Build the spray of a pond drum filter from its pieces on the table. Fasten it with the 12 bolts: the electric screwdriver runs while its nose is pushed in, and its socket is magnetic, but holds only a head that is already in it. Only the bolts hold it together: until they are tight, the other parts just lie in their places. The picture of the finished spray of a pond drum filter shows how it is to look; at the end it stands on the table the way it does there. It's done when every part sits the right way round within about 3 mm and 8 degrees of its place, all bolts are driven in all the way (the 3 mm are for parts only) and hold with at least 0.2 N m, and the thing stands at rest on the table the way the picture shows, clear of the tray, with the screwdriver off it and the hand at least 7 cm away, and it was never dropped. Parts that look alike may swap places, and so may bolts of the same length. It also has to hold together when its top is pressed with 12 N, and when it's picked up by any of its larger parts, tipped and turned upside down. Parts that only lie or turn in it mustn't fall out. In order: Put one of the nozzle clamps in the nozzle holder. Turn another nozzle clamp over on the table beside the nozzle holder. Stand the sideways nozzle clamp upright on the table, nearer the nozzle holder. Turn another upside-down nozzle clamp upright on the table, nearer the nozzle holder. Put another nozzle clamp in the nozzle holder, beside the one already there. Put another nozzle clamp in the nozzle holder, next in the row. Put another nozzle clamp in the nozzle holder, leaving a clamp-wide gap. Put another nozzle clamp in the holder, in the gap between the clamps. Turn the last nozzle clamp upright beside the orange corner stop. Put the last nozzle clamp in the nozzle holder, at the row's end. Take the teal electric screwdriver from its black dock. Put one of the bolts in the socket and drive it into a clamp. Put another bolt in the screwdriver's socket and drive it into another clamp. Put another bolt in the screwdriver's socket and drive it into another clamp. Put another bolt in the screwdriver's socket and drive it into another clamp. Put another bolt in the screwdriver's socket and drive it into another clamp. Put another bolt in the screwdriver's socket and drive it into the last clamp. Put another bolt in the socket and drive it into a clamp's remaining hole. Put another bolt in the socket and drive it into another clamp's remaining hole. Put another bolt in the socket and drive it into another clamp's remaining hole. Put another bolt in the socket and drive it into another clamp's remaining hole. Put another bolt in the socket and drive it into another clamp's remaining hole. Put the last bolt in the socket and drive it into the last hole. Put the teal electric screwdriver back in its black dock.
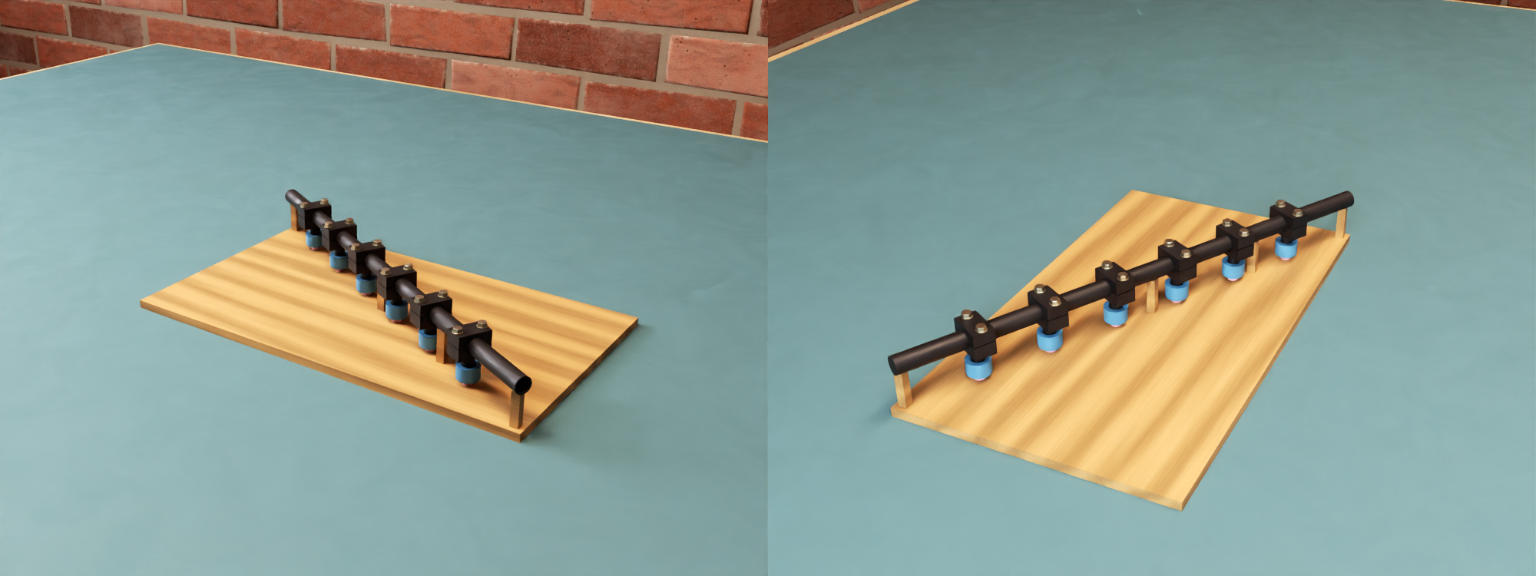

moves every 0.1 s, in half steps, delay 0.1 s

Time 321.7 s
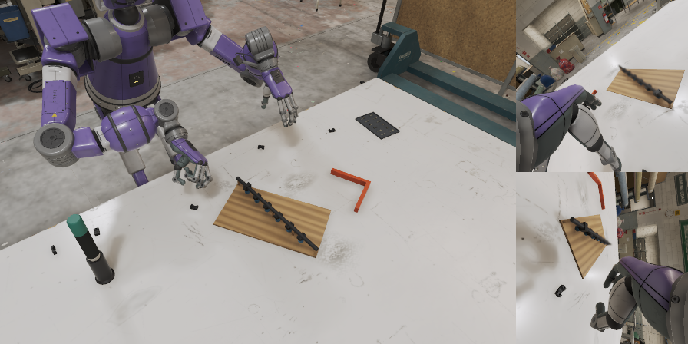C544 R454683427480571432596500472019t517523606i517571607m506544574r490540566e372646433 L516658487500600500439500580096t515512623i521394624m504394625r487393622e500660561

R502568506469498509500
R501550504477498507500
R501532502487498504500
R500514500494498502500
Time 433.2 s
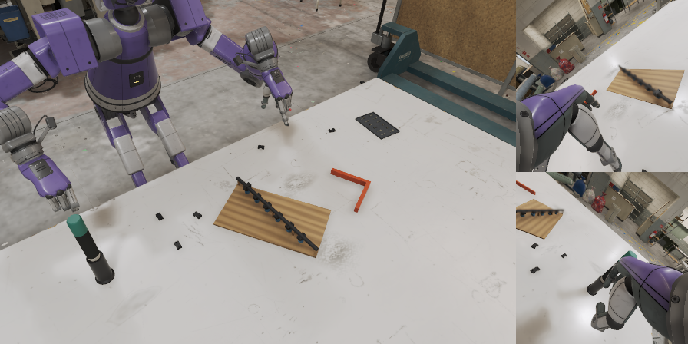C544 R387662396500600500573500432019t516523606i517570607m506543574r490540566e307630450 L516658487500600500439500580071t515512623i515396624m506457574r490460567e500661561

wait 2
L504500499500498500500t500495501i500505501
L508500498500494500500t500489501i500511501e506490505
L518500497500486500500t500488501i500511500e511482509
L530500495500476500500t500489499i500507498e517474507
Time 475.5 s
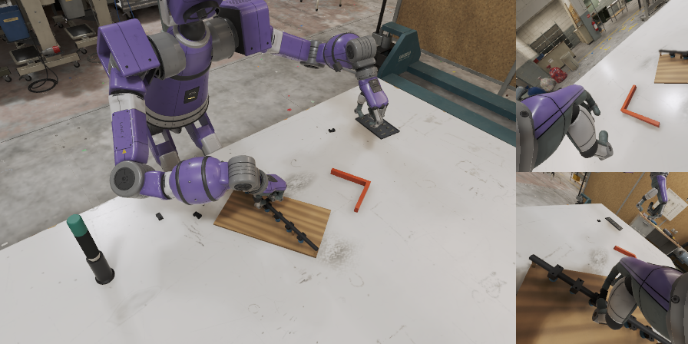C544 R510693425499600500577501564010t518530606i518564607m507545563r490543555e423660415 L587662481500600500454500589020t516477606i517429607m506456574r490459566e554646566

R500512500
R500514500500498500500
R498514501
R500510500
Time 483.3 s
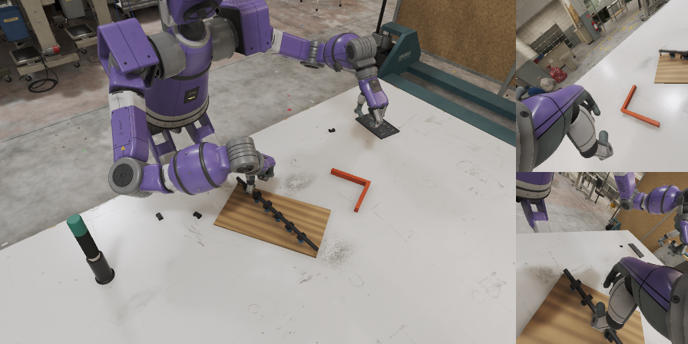C544 R501679432500600499545501589019t517523606i517570607m507544574r490540566e425654411 L587662481500600500454500589020t516477606i517429607m506456574r490459566e554646566

R472466523501462502500
R472466523501462502500e511476488
R471468521501462502500e506460479
R468476518501462502500e499452475
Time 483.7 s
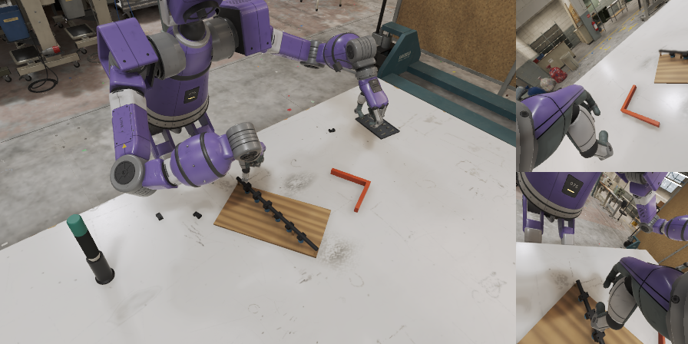C544 R495672437500600499517501598019t517523606i517570607m507544574r490540566e427651409 L587662481500600500454500589020t516477606i517429607m506456574r490459566e554646566

R466488511500462500500e493454477
R462506499502462499500e486468483
R459524488502462501500e481476487
R456538480501460502500e478476488
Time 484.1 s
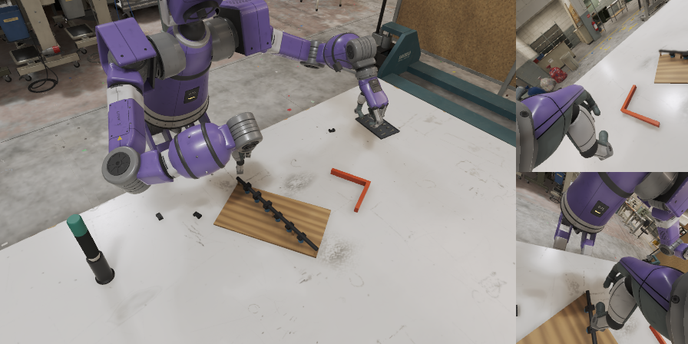C544 R488669439500600499489501599019t517523606i517570607m507544574r490540566e426642405 L587662481500600500454500589020t516477606i517429607m506456574r490459566e554646566

R457544476500462500500e476478491
R454546474500462500500e477482492
R454544474500462500500e479484492
R454544474500462500500e481484493
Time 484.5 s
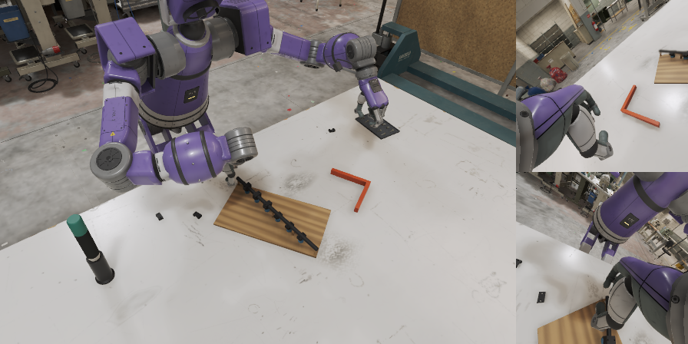C544 R478678435500600500462500592019t517523606i517570607m507544574r490540566e420637403 L587662481500600500454500589020t516477606i517429607m506456574r490459566e554646566

R454546474500460500500e484484495
R454544474498460501500e486484494
R453546475498462501500e484486495
R455544476500464500500e484488496
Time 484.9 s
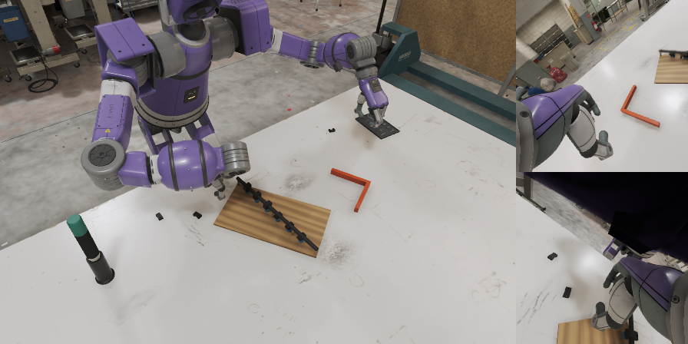C544 R469687429500600500437500578019t517523606i517570607m507544574r490540566e416634401 L587662481500600500454500589020t516477606i517429607m506456574r490459566e554646566

R460538479500466500500e489486497
R469530482500474500500
R479520487500482500500
R490512495499490502500
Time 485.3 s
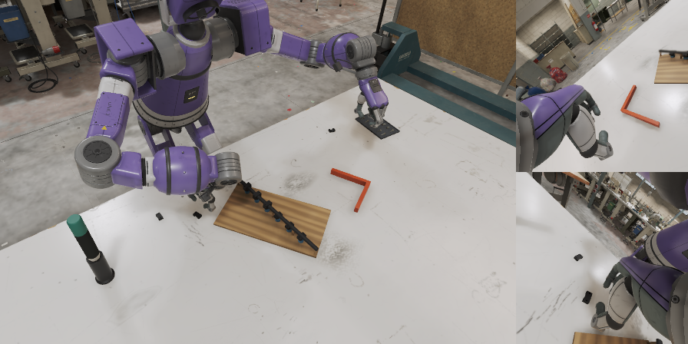C544 R460696425500600500420500560019t517523606i517570607m507544574r490540566e413632401 L587662481500600500454500589020t516477606i517429607m506456574r490459566e554646566

hold
R500502500
hold
hold
hold
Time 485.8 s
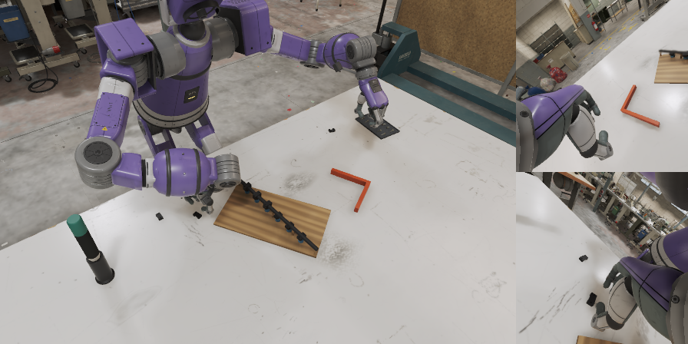C544 R459697424499600500418499557019t517523606i517570607m507544574r490540566e413632401 L587662481500600500454500589020t516477606i517429607m506456574r490459566e554646566

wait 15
R499506498
R497512497
R496520495499502498500
R496526495
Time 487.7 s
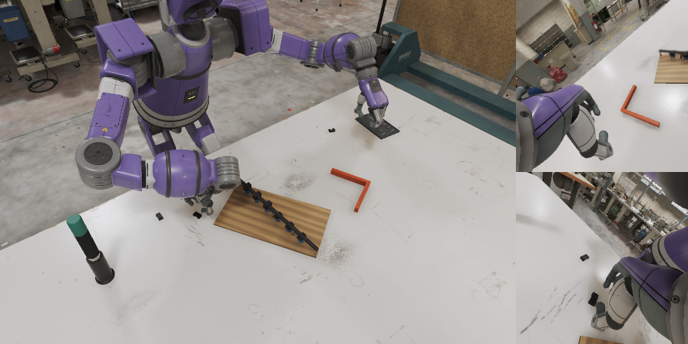C544 R458699423499600500418499557019t517523606i517570607m507544574r490540566e413633401 L587662481500600500454500589020t516477606i517429607m506456574r490459566e554646566

R499526496
R499524496e504504501
R499516498
R500510500
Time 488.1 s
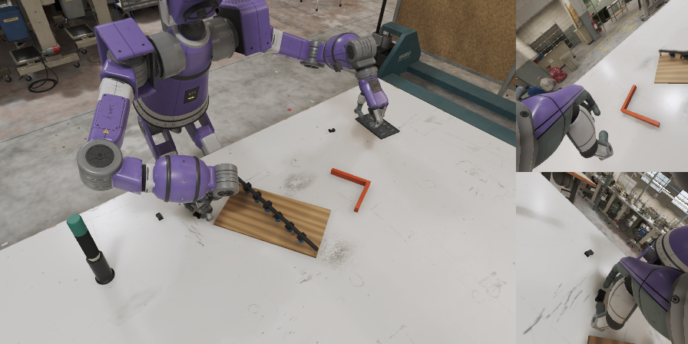C544 R458704422500600499418500558019t517523606i517570607m507544574r490540566e413635402 L587662481500600500454500589020t516477606i517429607m506456574r490459566e554646566

hold
hold
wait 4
R500502500
hold
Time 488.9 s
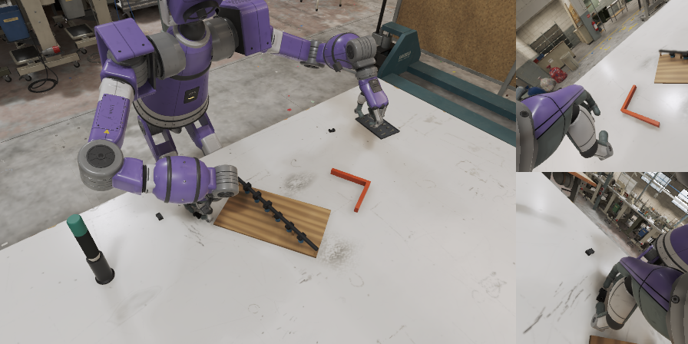C544 R458705423500600499418500557019t517523606i517570607m507544574r490540566e413635402 L587662481500600500454500589020t516477606i517429607m506456574r490459566e554646566

hold
hold
R500502500
hold
hold
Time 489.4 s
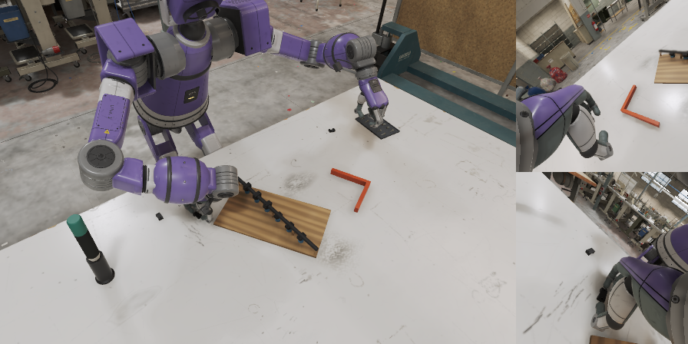C544 R458706423500600500418500557019t517523606i517570607m507544574r490540566e413635402 L587662481500600500454500589020t516477606i517429607m506456574r490459566e554646566

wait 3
Rt500501500i500499500e490530509
hold
Rt500503499i500497499m500500498r500500498
R502498499500502500500t501506498i501495498m500500497r500500497
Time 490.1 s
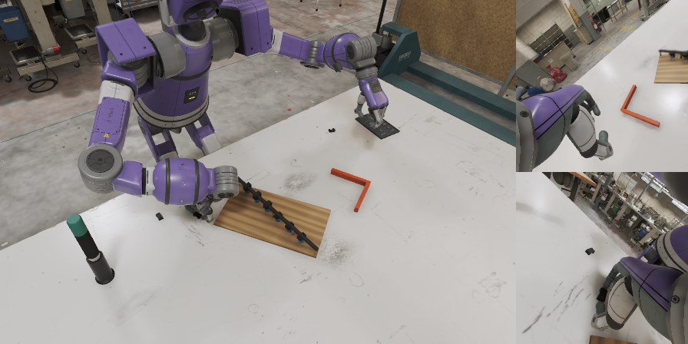C544 R458706423500600500418500557018t517524606i517570607m507544574r490540566e412639403 L587662481500600500454500589020t516477606i517429607m506456574r490459566e554646566

R500500500t501506498i501495498m500500497
Rt501505499i501496499m500500497r500500497
Rt500503500i500497500m500500497r500500497
Rt500503500i500497500m500500497
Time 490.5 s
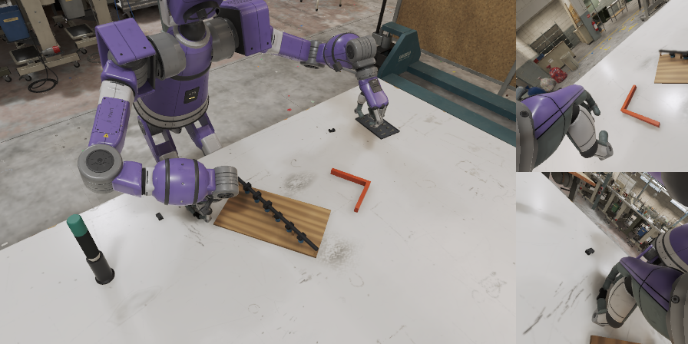C544 R458706423500600500419500558010t517530605i518565605m507544571r490540563e412639403 L587662481500600500454500589020t516477606i517429607m506456574r490459566e554646566

Rt500504499i500496499m500500497r500501497
Rt501505499i501495499m500500497
Rm500500497r500501497
Rm500500497r500501497
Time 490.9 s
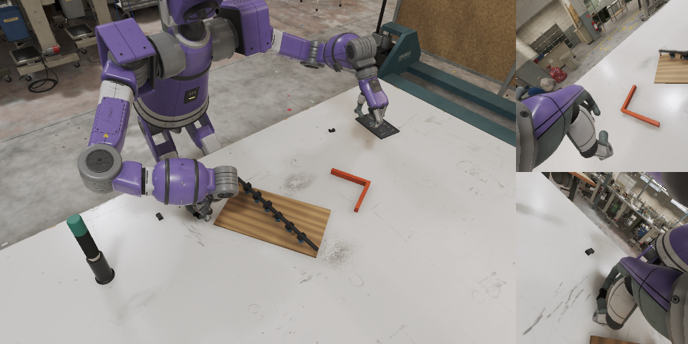C544 R458705423500600500419500558009t517530605i518564606m507544567r490541559e412639403 L587662481500600500454500589020t516477606i517429607m506456574r490459566e554646566

Rm500500497
Rt500505498m500501498r500501498
Rr500501499
hold
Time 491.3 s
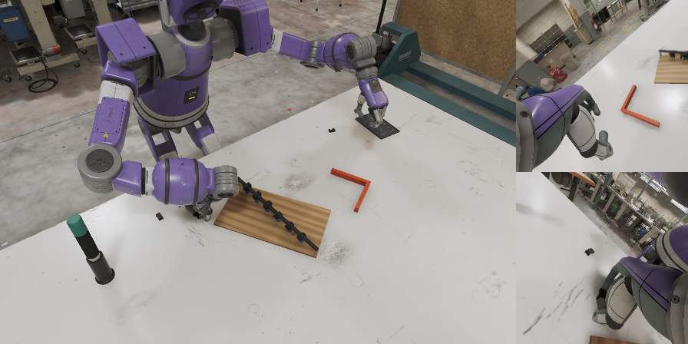C544 R458705423500600500419500558010t518530606i518564607m507545563r490543556e412639403 L587662481500600500454500589020t516477606i517429607m506456574r490459566e554646566

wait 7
R500500500
R500496500
R500488500
R504476501500504500500t501506498i501494498e502478493
R511470503500512500500e508468491
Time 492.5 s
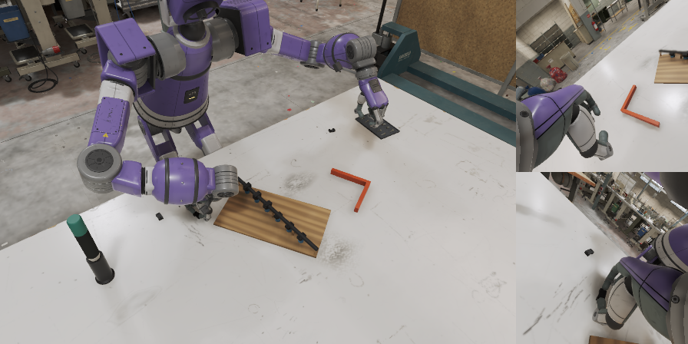C544 R458704423500600500419500558010t518530606i518564607m507545563r490543556e411639403 L587662481500600500454500589020t516477606i517429607m506456574r490459566e554646566

R521470506500520500500t500506498
R528474510500528500500
R533478511502534499500
R536480510502538499500
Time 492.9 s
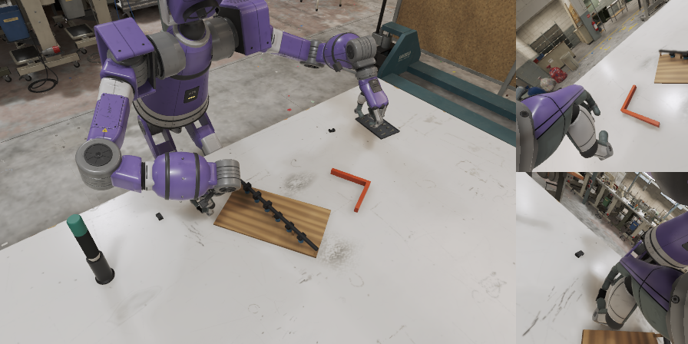C544 R462698424500600499427500569009t518530606i518564607m507545563r490543556e413634401 L587662481500600500454500589020t516477606i517429607m506456574r490459566e554646566

R536482510500538500500
R537480512500536500500
R537480512500538500500
R537480512500538500500e505492496
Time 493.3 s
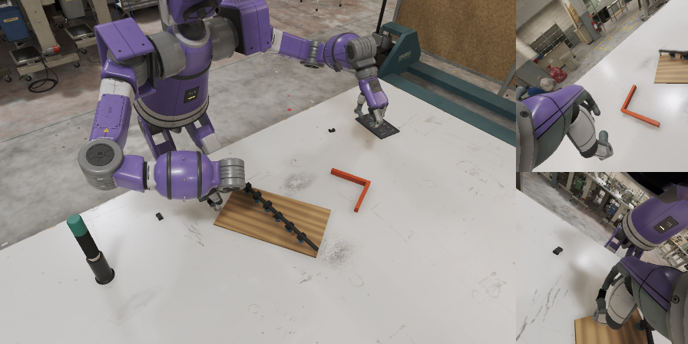C544 R470694426499600500449500586009t517530606i518564607m507545563r490543556e415634401 L587662481500600500454500589020t516477606i517429607m506456574r490459566e554646566

R537482512502538499500
R536480510502538499500
R538480509499538498500
R540484507499538498500
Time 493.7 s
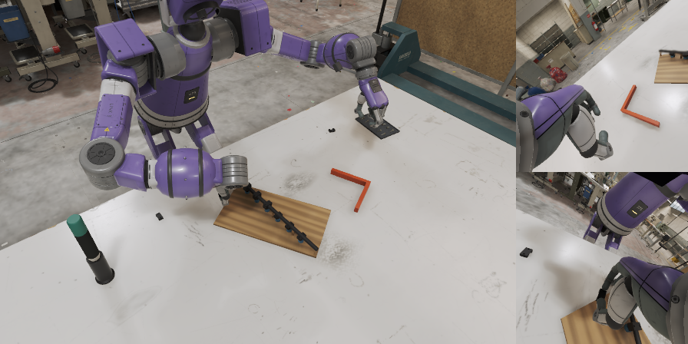C544 R477690428499600500475499597009t517530606i518564607m507545563r490543556e416633401 L587662481500600500454500589020t516477606i517429607m506456574r490459566e554646566

R544490499500538500500
R547496490500538500500
R552502480500538500500
R556506472499538498500t501506497
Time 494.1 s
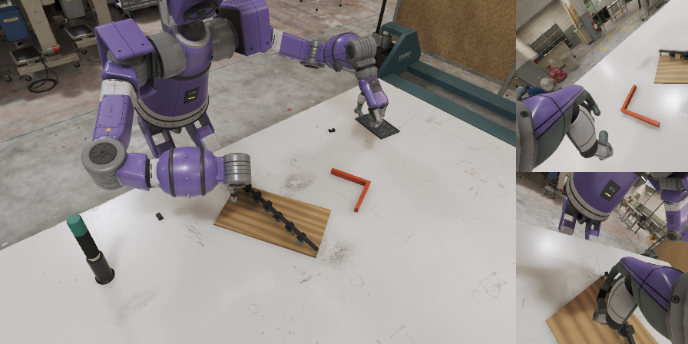C544 R487687428499600500502500600009t517530606i518564607m507545563r490543556e418633401 L587662481500600500454500589020t516477606i517429607m506456574r490459566e554646566

R559508467499538498500
R558510465499538498500
R559510467500536500500
R558508465500538500500
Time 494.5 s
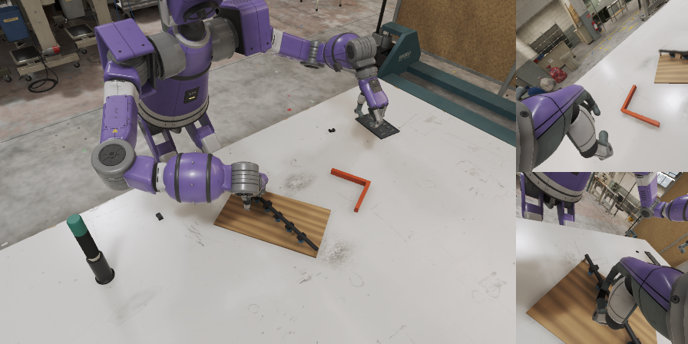C544 R499689422499600500530500595009t518530606i518564607m507545563r490543556e423635402 L587662481500600500454500589020t516477606i517429607m506456574r490459566e554646566

R558508465499538498500
R556508466499536498500
R559508467499538498500
R557508468498536499500e531496507
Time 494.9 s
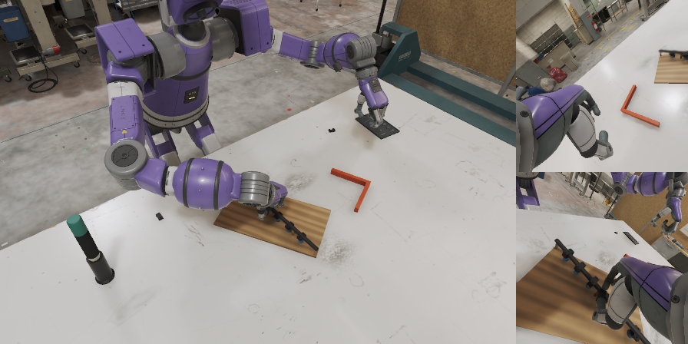C544 R511691414499600501555500584009t518530606i518564607m507545563r490543556e430636403 L587662481500600500454500589020t516477606i517429607m506456574r490459566e554646566

R551508470498534499500
R544506474498528499500
R532508482500520500500
R520504490500512500500
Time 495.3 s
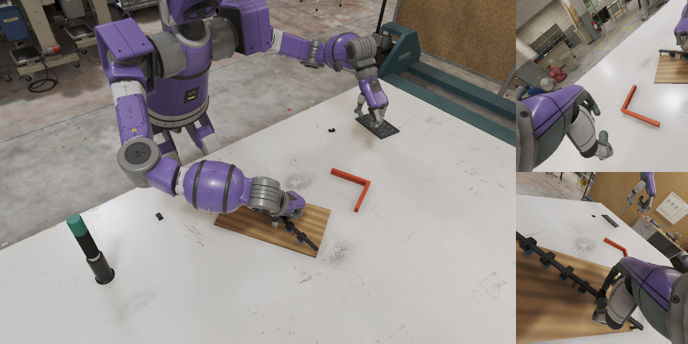C544 R522693408500600500574500568009t518530606i518564607m507545563r490543556e436636405 L587662481500600500454500589020t516477606i517429607m506456574r490459566e554646566

Rt500506498
R502500499498502499500
hold
hold
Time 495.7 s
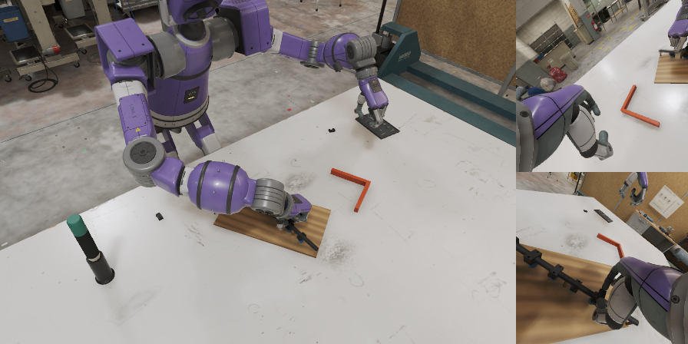C544 R525693406500600500577500563009t518530606i518564607m507545563r490543556e438636406 L587662481500600500454500589020t516477606i517429607m506456574r490459566e554646566

hold
hold
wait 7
R500504500
R501508502
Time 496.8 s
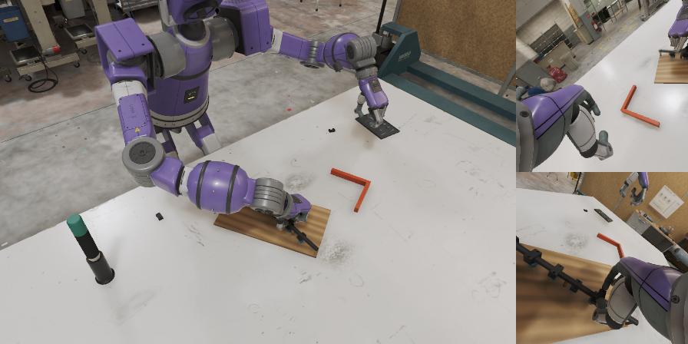C544 R525693406500600499577501563009t518530606i518564607m507545563r490543556e438636406 L587662481500600500454500589020t516477606i517429607m506456574r490459566e554646566

R501510502
R501510502
R501508502
hold
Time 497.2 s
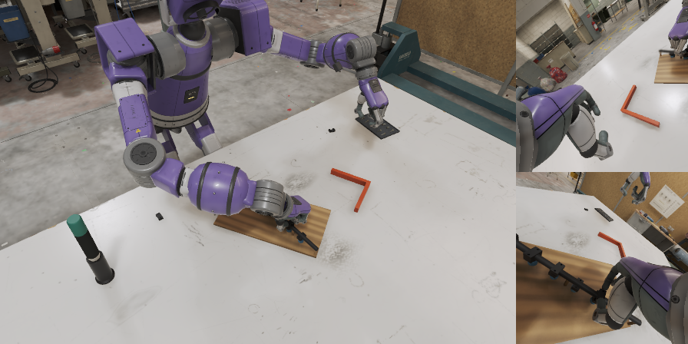C544 R525695407500600499577501563009t518530606i518564607m507545563r490543556e438637406 L587662481500600500454500589020t516477606i517429607m506456574r490459566e554646566

R500502500
hold
hold
hold
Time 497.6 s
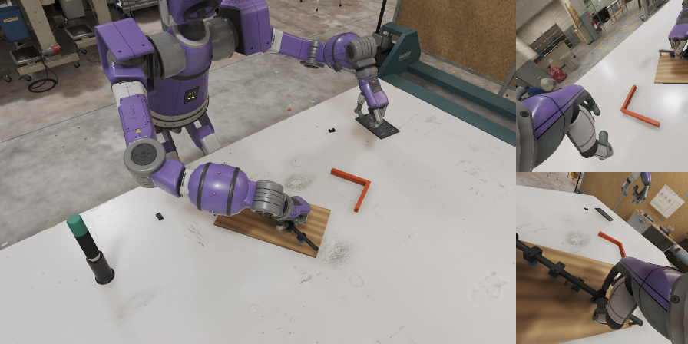C544 R525696407500600499577501563009t517530606i518564607m507545563r490543556e438637406 L587662481500600500454500589020t516477606i517429607m506456574r490459566e554646566

Rt501506497
hold
hold
hold
hold
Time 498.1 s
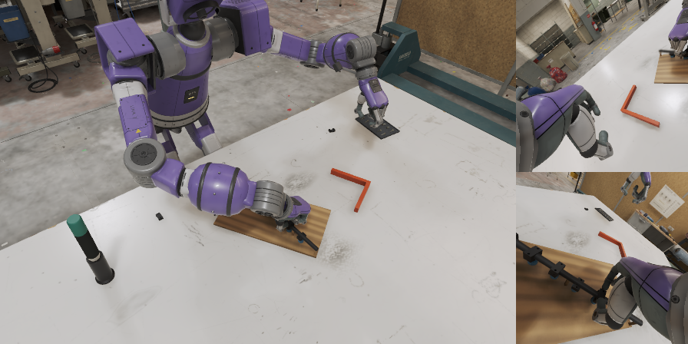C544 R525696407500600499577501563009t518530606i518564607m507545563r490543556e438637406 L587662481500600500454500589020t516477606i517429607m506456574r490459566e554646566

hold
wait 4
Rt500505498i500495498e500520508
Rt500502499i500498499
R500502500t500499500i500501500
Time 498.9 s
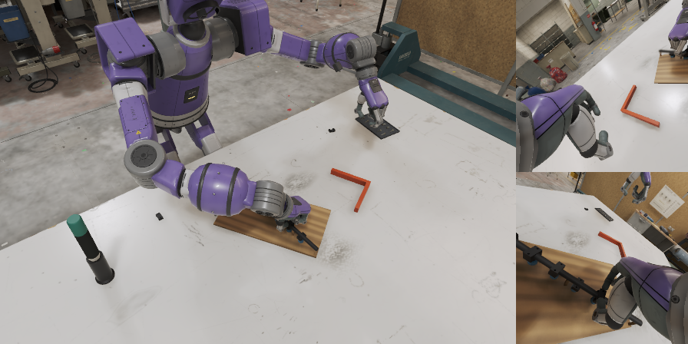C544 R525696407500600500577500563009t518530606i518564607m507545563r490543556e438639407 L587662481500600500454500589020t516477606i517429607m506456574r490459566e554646566

hold
Rt500498500i500502500
Rt499494501i499506500m500499504r500499503
Rt499493501i499506500m500498507r500498506
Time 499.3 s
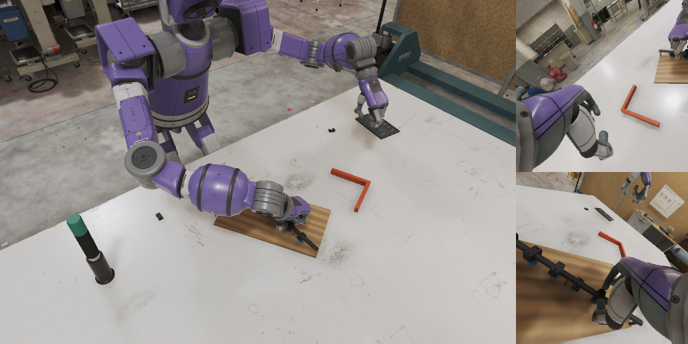C544 R525696407500600499577501563012t518529606i518566607m507545563r490543556e438640407 L587662481500600500454500589020t516477606i517429607m506456574r490459566e554646566

Rt499495500m500498507r500498508
Rm500500506r500499506
Ri500501500m500501504r500499504
Rm500501503
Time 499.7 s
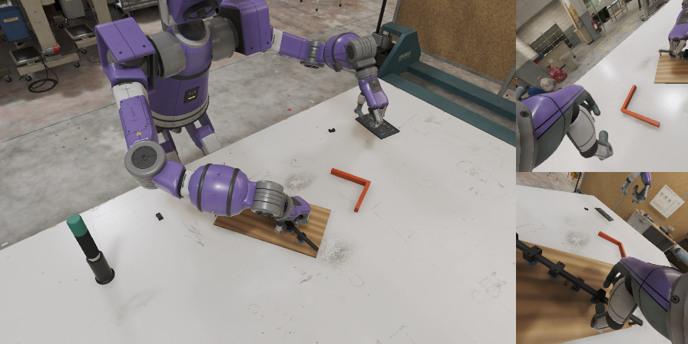C544 R525696407500600499577501563020t517522607i517571607m507543572r490541564e438640407 L587662481500600500454500589020t516477606i517429607m506456574r490459566e554646566

hold
Rr500500501
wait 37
Rt500501500
R500496500i500499500
R500490500
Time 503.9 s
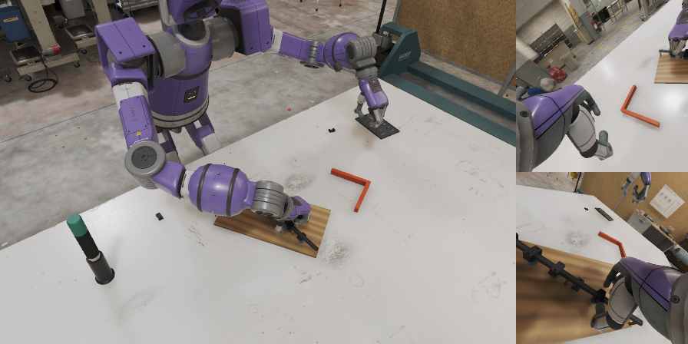C544 R525696407500600499577501563020t517523606i517571607m507544574r490540566e438640407 L587662481500600500454500589020t516477606i517429607m506456574r490459566e554646566

R496480501
R491468505500496500500
R476458510500490500500
R462448518500484500500
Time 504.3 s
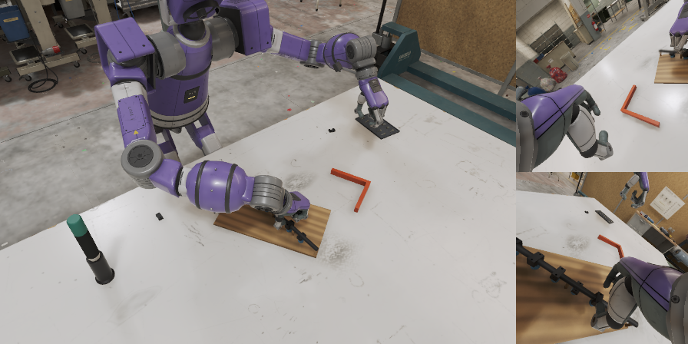C544 R524690408500600499576500565019t517523606i517571607m507544574r490540566e437639406 L587662481500600500454500589020t516477606i517429607m506456574r490459566e554646566

R445446525501478502500
R434446529502472501500e452476481
R428442531502470499500
R426440533501470502500
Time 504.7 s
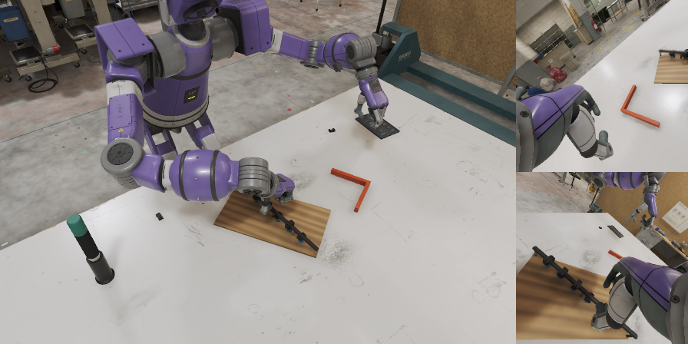C544 R512679413500600499564501577019t517523606i517571607m507544574r490540566e428634403 L587662481500600500454500589020t516477606i517429607m506456574r490459566e554646566

R425442534501468502500
R426444533502468501500
R426444533502470501500
R425446536501470502500e458472494
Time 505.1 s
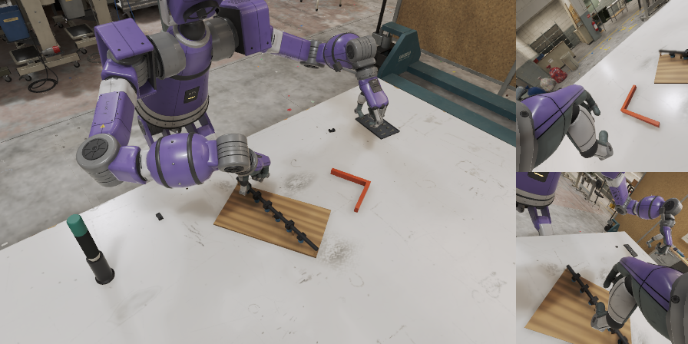C544 R496667420500600499545500589019t517523606i517571607m507544574r490540566e417630400 L587662481500600500454500589020t516477606i517429607m506456574r490459566e554646566

R427446535501468502500
R426444533502468501500
R427454529502468501500
R427468522501468502500
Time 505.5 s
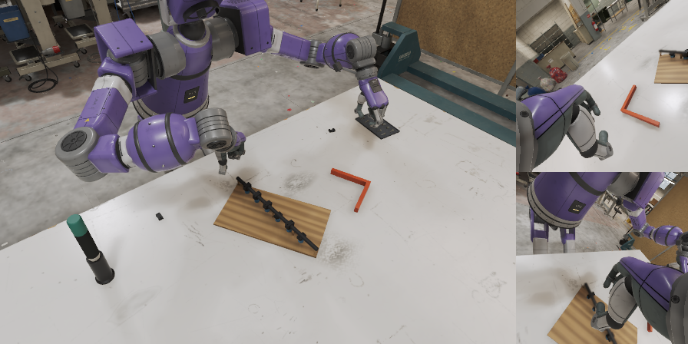C544 R481655427501600499525500597019t517523606i517571607m507544574r490540566e408625399 L587662481500600500454500589020t516477606i517429607m506456574r490459566e554646566

R429496513501468502500
R432526504502468501500
R436552495503466503500
R438566490501466502500e462516512
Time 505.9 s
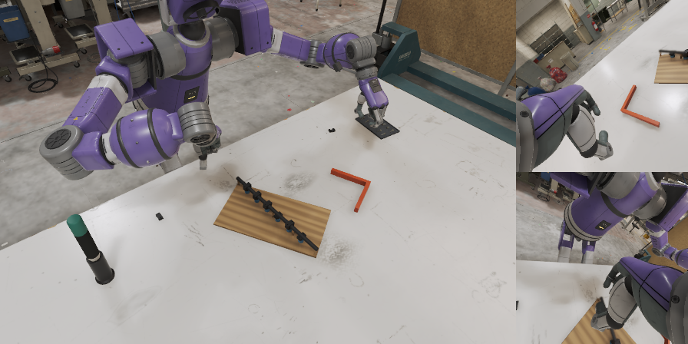C544 R466656429500600500502500600019t517523606i517571607m507544574r490540566e400625400 L587662481500600500454500589020t516477606i517429607m506456574r490459566e554646566

R440572487501466502500
R438576488501466502500
R437576486501466502500
R435576484498466501500
